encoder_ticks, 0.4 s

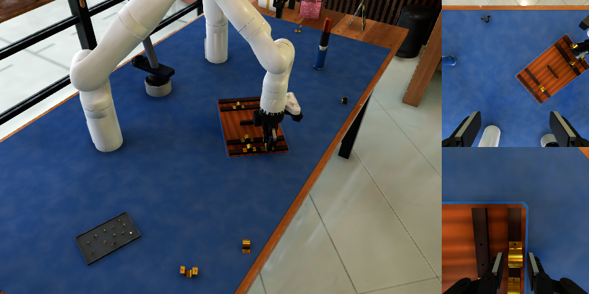R joints 43 49 25 88 -25 49 31, 527 -72 804, 0 0 -100, 65 -76 0, 32. L joints -4 11 -31 87 6 83 154, 415 198 1113, 0 0 -100, 0 -100 0, 85. Camera 875 -877 1617, -40 60 -70, 83 55 0
2541,2604,2331,3044,1769,2608,2398,32,1997,2176,1700,3041,2113,2993,3797,85

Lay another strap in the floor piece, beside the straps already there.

2542,2592,2334,3044,1776,2620,2397,32,1997,2176,1700,3041,2113,2993,3797,85
